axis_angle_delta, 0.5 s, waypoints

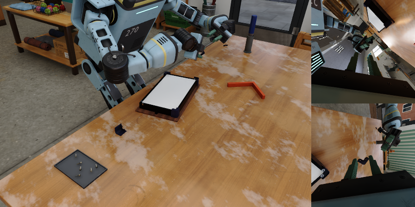R 462 43 150, 0 84 -55, -4 55 84, 34. L 452 169 184, 0 -100 0, 87 0 -50, 29. Base. Camera 1006 -1058 645, -50 67 -55, 80 59 0

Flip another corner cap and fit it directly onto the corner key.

right position: 0.8 -2.8 -2.3; rotation: -0.71 -0.49 0.50 33.1; gripper: 3.1
left position: 0.0 0.0 0.0
base: 0.0 0.0 0.0
